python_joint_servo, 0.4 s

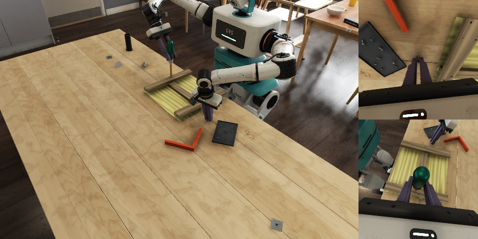R joints 132 60 -124 108 -37 66 118, 404 -154 177, -6 62 -78, 99 11 0, 32. L joints 105 39 -114 91 -65 82 61, 442 199 16, -24 -7 -97, 28 -96 0, 10. Torso joints 219. Base. Camera 1138 889 839, -46 -61 -65, -80 60 -1
right.servo_j([2.296, 1.039, -2.165, 1.889, -0.649, 1.150, 2.057])
right.gripper.move(0.032)
left.servo_j([1.827, 0.679, -1.997, 1.587, -1.133, 1.426, 1.073])
left.gripper.move(0.010)
torso.move(0.219)
base.move(0.000, 0.000, 0.000)

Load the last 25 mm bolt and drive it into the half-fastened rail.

right.servo_j([2.291, 1.026, -2.168, 1.890, -0.657, 1.142, 2.064])
right.gripper.move(0.000)
left.servo_j([1.891, 0.723, -2.032, 1.790, -1.304, 1.318, 1.246])
